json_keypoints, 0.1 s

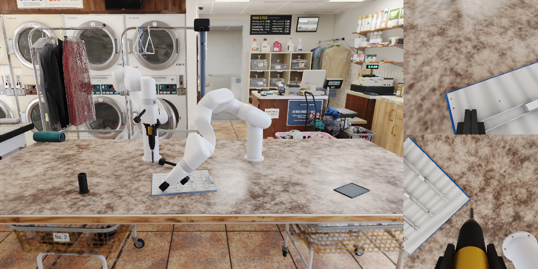R 295 -279 247, 0 2 -100, -57 -82 -1, 35. L 531 -186 40, -13 -70 -71, -98 19 -1, 0. Camera 1715 -6 627, -96 0 -27, 0 100 0
{"right": {"points": [294.6, -280.4, 367.2, 310.4, -256.0, 247.5, 278.8, -301.3, 246.8]}, "left": {"points": [546.2, -102.4, 124.9, 521.0, -184.1, 40.1, 540.7, -187.8, 40.2]}}

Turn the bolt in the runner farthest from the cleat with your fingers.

{"right": {"points": [294.5, -280.5, 368.3, 300.3, -270.5, 248.5, 288.8, -286.9, 248.2]}, "left": {"points": [546.1, -102.1, 126.0, 520.8, -183.2, 40.7, 540.5, -187.0, 40.7]}}
